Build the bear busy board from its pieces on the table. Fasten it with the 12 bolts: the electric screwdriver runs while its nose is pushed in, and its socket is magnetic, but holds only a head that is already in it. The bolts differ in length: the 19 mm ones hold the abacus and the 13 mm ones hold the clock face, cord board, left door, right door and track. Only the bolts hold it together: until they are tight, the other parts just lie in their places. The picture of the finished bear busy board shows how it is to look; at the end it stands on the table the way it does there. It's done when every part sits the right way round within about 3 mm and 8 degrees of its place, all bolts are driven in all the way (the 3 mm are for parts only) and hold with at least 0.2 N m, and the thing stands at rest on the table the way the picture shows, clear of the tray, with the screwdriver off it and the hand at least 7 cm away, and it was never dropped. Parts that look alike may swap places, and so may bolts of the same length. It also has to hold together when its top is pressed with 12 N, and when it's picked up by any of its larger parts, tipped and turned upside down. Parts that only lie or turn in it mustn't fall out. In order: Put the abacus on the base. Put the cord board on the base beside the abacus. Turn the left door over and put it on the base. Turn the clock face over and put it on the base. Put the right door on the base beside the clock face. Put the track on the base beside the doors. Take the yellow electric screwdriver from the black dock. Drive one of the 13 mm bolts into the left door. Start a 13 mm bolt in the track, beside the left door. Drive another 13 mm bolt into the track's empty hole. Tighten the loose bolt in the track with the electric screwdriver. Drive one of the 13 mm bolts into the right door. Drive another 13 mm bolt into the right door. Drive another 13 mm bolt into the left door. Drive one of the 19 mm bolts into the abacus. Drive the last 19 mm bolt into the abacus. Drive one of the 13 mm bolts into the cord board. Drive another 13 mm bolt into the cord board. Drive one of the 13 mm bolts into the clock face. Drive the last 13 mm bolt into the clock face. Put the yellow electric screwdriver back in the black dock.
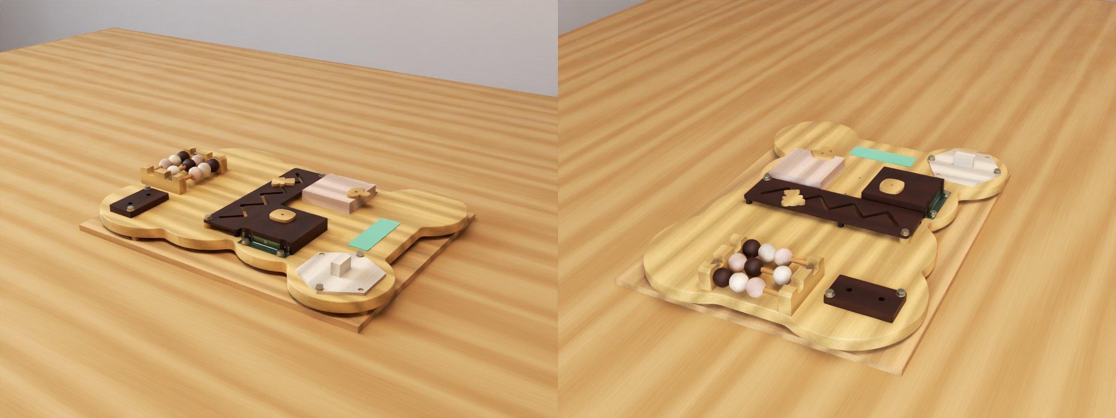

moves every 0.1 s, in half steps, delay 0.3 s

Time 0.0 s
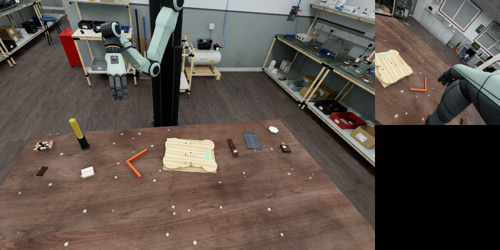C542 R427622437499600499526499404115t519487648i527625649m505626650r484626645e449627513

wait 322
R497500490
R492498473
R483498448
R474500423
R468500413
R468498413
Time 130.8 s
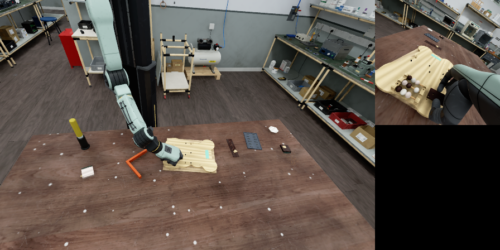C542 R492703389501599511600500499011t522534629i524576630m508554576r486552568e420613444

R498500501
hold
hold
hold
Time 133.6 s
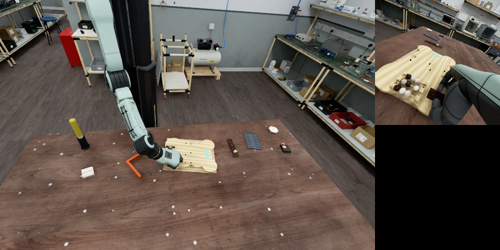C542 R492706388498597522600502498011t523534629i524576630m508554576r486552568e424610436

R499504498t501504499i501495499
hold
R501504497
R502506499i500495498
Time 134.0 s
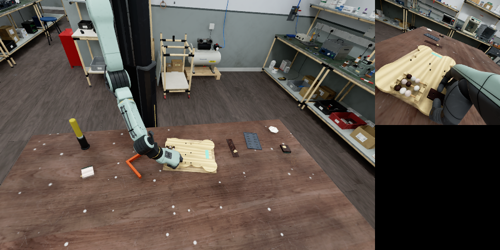C542 R492706388498597522600502498010t522535628i524575630m508554576r486552568e424610436

R503504501t500505498
hold
R501504502i501495499
R501506502500502500500
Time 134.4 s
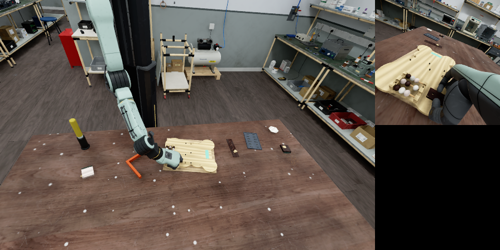C542 R492706388498597522600502498009t523535629i524574630m508554576r486552568e424610436

hold
R501506502
hold
hold
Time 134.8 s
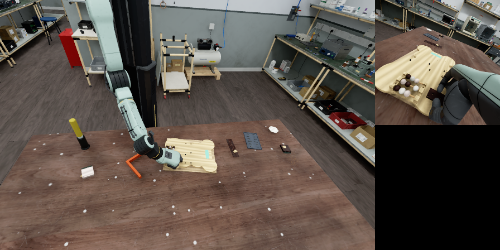C542 R492706388499597522600502498009t523536628i524573630m508554576r486552568e424610436

hold
hold
hold
hold
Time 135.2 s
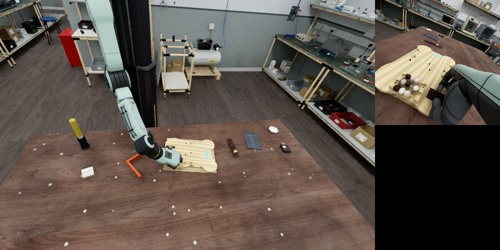C542 R492706388498597522600502498009t523536628i524574630m508554576r486552568e424610436

hold
hold
hold
hold
hold
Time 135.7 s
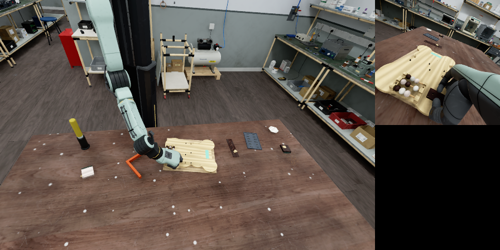C542 R492706388498597522600502498009t523536629i524573630m508554576r486552568e424611436

hold
hold
hold
hold
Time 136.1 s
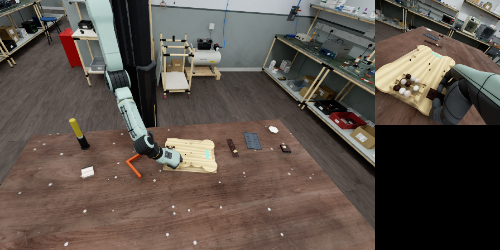C542 R492706388498597522600502498009t522536628i524574630m508554576r486552568e424610436

hold
Rt500503499i500497499m500499502r500499501
Rt500501500i500501500m500499506r500498505
Rt500499500i500502500m500499506
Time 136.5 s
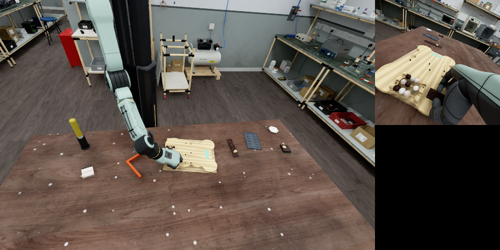C542 R492706388499597522600502498009t523536629i524574630m508554576r486552568e424611436

Rt500498500i500503500m500499506r500498505
R500502500t500497501i499503500r500499503
Rt500497501i499504501m500500502
Rt500495500i499506500r500500501
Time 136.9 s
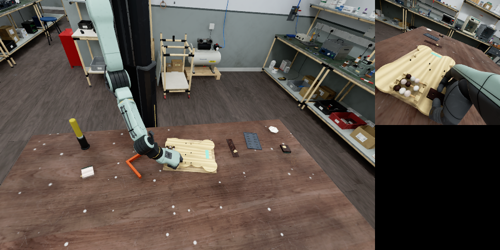C542 R492706388498597522600502498010t523535628i524575630m508553581r486550572e424610436

Rt500492499i499508500m500500503r500500503
Rt500493500i499508500m500500504r500499504
Rt500498500i499506500m500500504
Rt500502501i499504501r500500502
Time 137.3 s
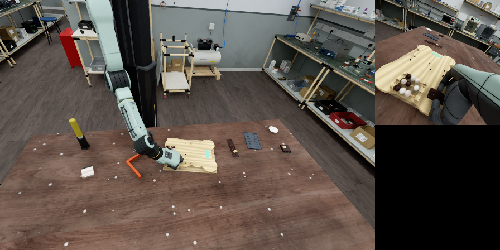C542 R492706388498597522600502498016t522531629i523580630m508552584r486549575e424611436

Rm500500502r500500501
Rt500502500
Ri500501501
Ri500500501
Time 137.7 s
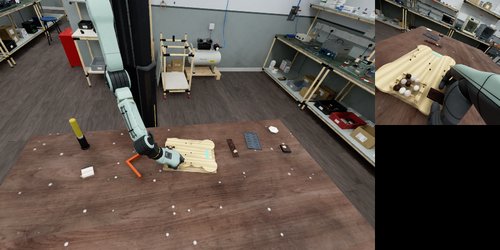C542 R492706388499597522600502498023t522527629i522586630m508552589r486549579e424611436

hold
hold
Ri500499502
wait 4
Ri499499500
hold
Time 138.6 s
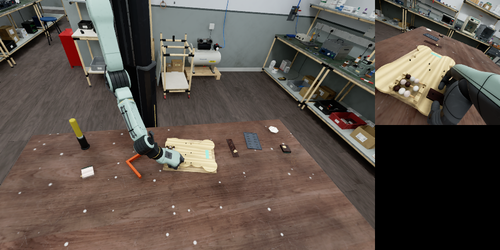C542 R492706388499597522600502498020t522529629i523584630m508552590r486548579e424610436

hold
hold
hold
hold
hold
Ri500499500
hold
hold
hold
hold
hold
hold
hold
hold
hold
hold
hold
hold
hold
Ri499500500
hold
hold
Ri500501500
hold
hold
hold
Ri499500501
hold
hold
hold
hold
hold
hold
hold
hold
hold
hold
hold
hold
hold
hold
hold
hold
hold
hold
hold
hold
hold
hold
Ri499501501
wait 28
R500492500
R500478500
R502456499i500499500
R500438500i500499499
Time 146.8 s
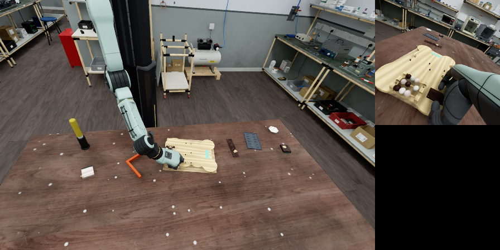C542 R492706388499597522600502498020t522529629i522584631m508552590r486548579e423611437

R500424500
R501414497
R501408497
R501406497
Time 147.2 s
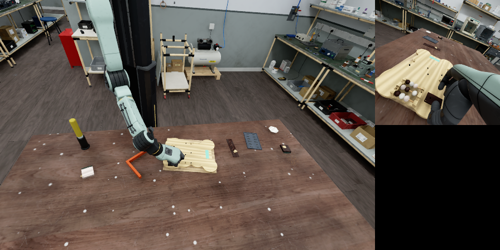C542 R492695388499598522600502497020t522529629i522584631m508552590r486548579e420613442

R499414498
R500424500
R500440500
R500458500
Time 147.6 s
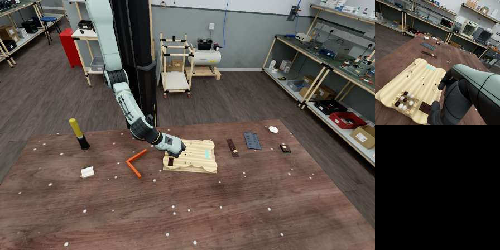C542 R492674387499598521600502497020t522529629i523584630m508552590r486548579e419613444

R500478500
R500492500
hold
hold
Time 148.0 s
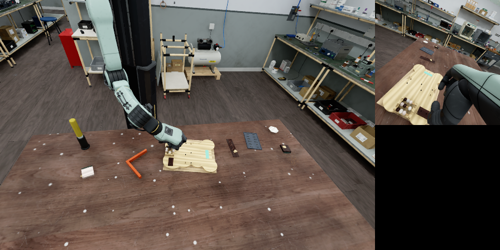C542 R492663388499598522600502497020t522529629i523584630m508552590r486548579e419613444

hold
hold
B499500501
R504500503500498500500 B494500507
R513500511500496500500 B484500519
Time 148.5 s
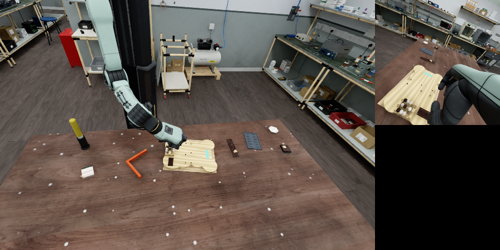C542 R492662388499597522600502497020t522529629i523584630m508552590r486548579e419613444

R527498524500492500500 B472499533
R535498535498490501500 B463498545
R535498538498490501500 B456498551
R525500529 B453498553
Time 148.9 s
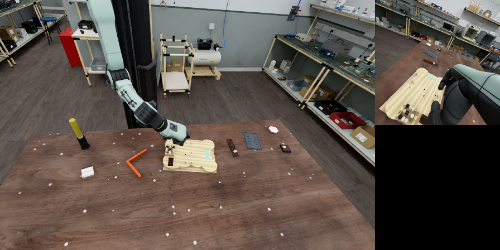C542 R502662400497597523600502507020t522529629i523584630m508552590r486548579e425613451

R511498517499496498500 B453498554
R501498506 B456498552
R495500496 B462498544
R490500485500504500500 B471499534
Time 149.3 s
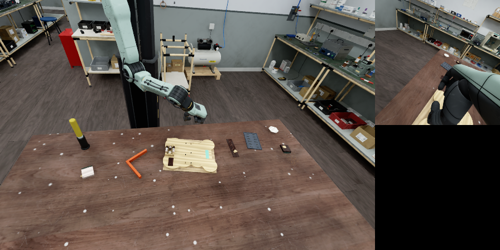C542 R525662443492597521596502528020t522529629i523584630m508552590r486548579e437613473

R482500471502508499500 B482499520
R476502456502510499500
R475502454502510499500
R480500463502508499500
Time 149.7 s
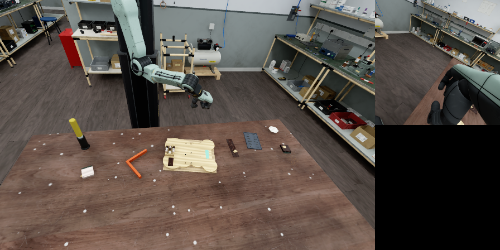C542 R531662465490598519593502536020t522529629i523584630m508552590r486548579e441613488

R490500482
R497500499
hold
R499500498498502501500
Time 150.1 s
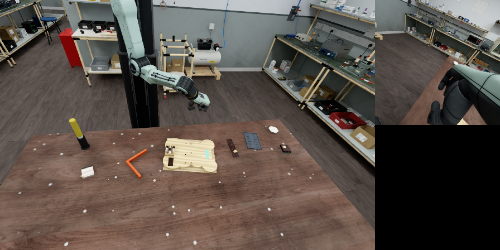C542 R527662458492597521595501531020t522529629i523584630m508552590r486548579e439613488

R500500496
hold
hold
hold
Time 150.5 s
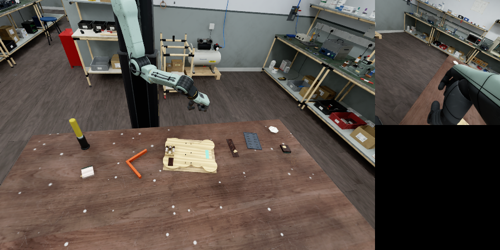C542 R527662458492598520595502530020t522529629i523584630m508552590r486548579e439613488

hold
R499502498
R499512498e500512500
R500526500e500528500
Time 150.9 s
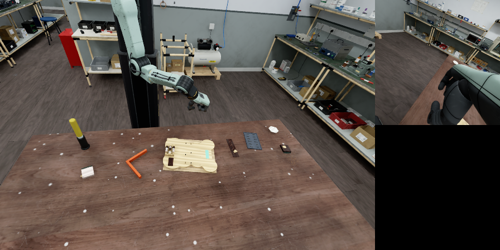C542 R527662458492598520595502530020t522529629i523584630m508552590r486548579e439613488

R501538502e500540500
R500546500e500548500
R500554500e500558500
R500560500e500566500
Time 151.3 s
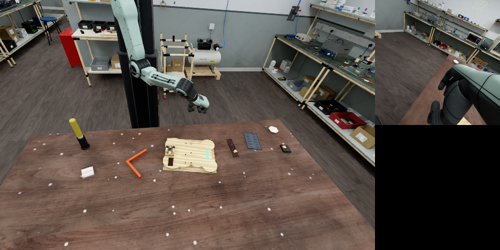C542 R527668458492598520595502530020t522529629i523584630m508552590r486548579e439619488

R500564500e500576500
R500566500e500586500
R500562500e502592499
R500556500e502598499
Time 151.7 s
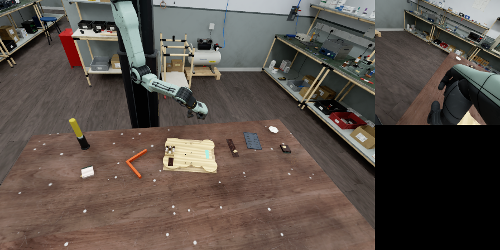C542 R527681458492598520595502530020t522529629i523584630m508552590r486548579e439629488

R499550498e502598499
R499540498e504592498
R500528500e504582498
R500516500e504566498
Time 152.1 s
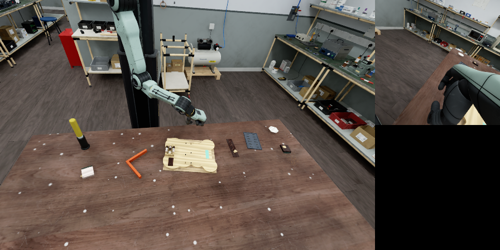C542 R527695458492598520595502530020t522529629i523584630m508552590r486548579e439639488

Re504546498
hold
hold
hold
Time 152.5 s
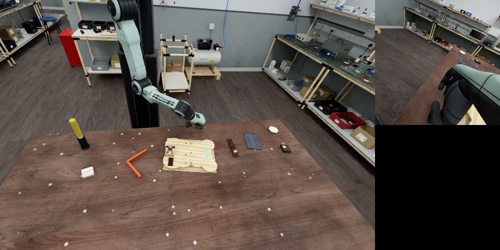C542 R526699458492598520595502530020t522529629i523584630m508552590r486548579e439649488

hold
hold
hold
hold
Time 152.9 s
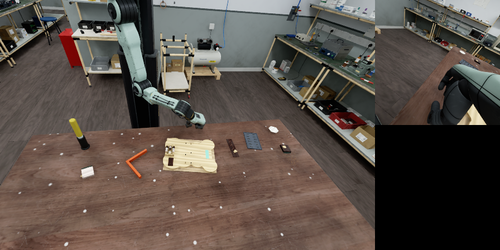C542 R527699458492598520595502530020t522529629i523584630m508552590r486548579e439649488

Ri500501501
Rt500496507i498506509
Rt500484517i497520518
Rt499471519i497533516
Rt501466511i500528508
Rt498475502i500519500
Rt498487498
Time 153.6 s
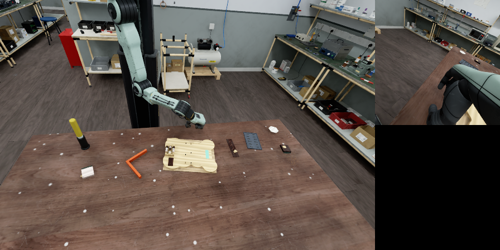C542 R527699458492598520595502530048t522513646i519606649m508552590r486548579e439649488

Rt497495499i500503499
hold
hold
hold
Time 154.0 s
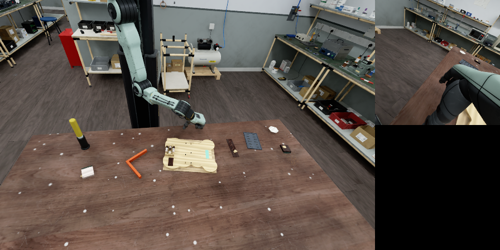C542 R527699458492598520595502530081t520487648i519623649m508552590r486548579e439649488

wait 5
R493498495500504500500t500505501i500496501
R481498486500510500500t500509501i500493501
R463494475499518498500t500511501i500491500
R444490465501526497500t500510501i500493499
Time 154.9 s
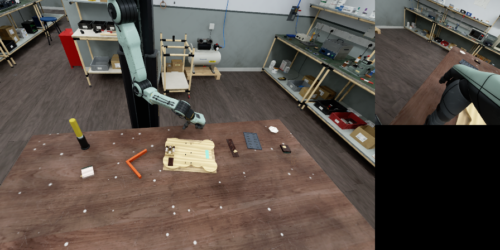C542 R526699458492598520596502530081t519487647i519623649m508552590r486548579e438649488

R429490454501532497500
R422490449499534498500t500504498i500495499
R416490448499536498500t500503498i500493500
R416490446499536498500t500506499i500495500
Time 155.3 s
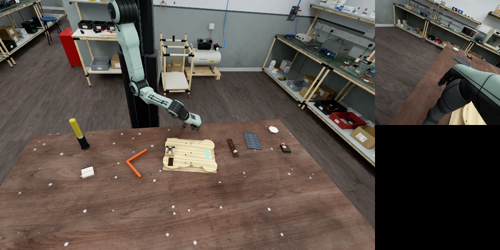C542 R517697451497598522599500513061t520501651i520610650m508552590r486548579e430651493

R418490447500536500500t500508500i500495500
R421490448500536500500t500505500i500495500
R422490445500536500500t500505500
R422490445498536501500t500502500i500498500
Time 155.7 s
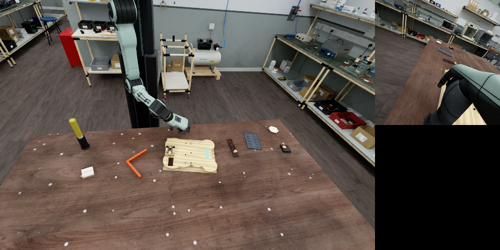C542 R499694439506598521599497486053t520506649i520603650m508552590r486548579e422652501

R421490448498536501500t500508500i500492500m500500498r500500499
R422490449500536500500t500514499i501486499m500499496r500500496
R422490449500536500500t500501500i500501500m500500501r500500501
R422488449500538500500m500500502
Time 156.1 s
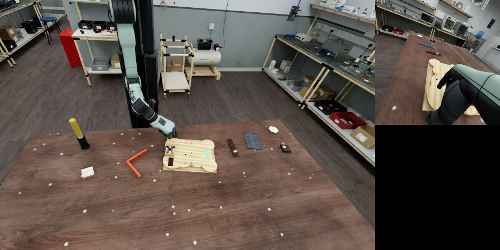C542 R481692428513597519591496458045t520511649i520599650m508552590r486548579e420652506

R421488448500538500500
R423486447498536501500
R424486448497536499500
R426490452499536498500
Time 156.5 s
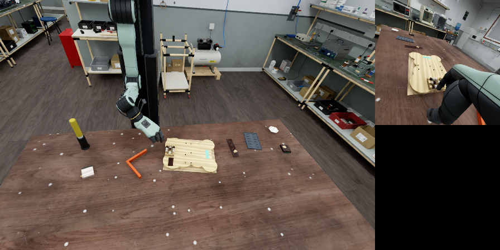C542 R464689416520597515575495434040t520515649i520597650m508552589r486548580e421652508

R431494458500536500500
R437500464500538500500
R442504470499538498500
R446508477499536498500
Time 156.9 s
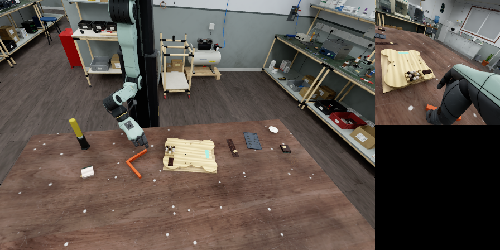C542 R448686405525596508554493416042t520514649i520598650m508552590r486548580e421652506

R449510482499536498500
R449510482499538498500
R449510482499538498500
R451510481499538498500
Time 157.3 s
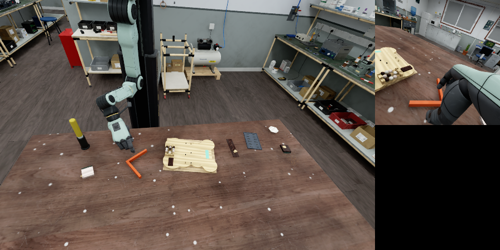C542 R435687399529596501528492404042t520514649i520598650m508552590r486548580e422652509

R451508481499536498500
R451508481498536496500
R451508481498538496500
R451508481499538498500
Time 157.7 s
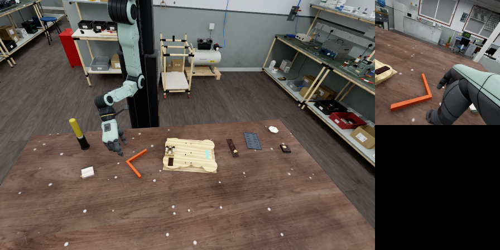C542 R424689395531595492500492400042t520514649i520598650m508552590r486548580e423652512

R454508482499536498500
R454508482499536498500
R451510481499538498500
R451510481499538498500
